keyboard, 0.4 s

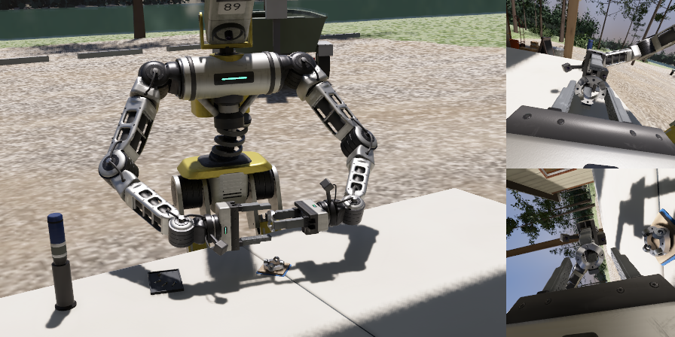R 15 547 1436, 96 2 27, -2 100 -1, 72. L 36 546 1443, -96 0 -29, -29 0 96, 52. Base. Camera 1435, -1 27 96, 100 3 0

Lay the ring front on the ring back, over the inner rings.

R> d6 w3 L> x12
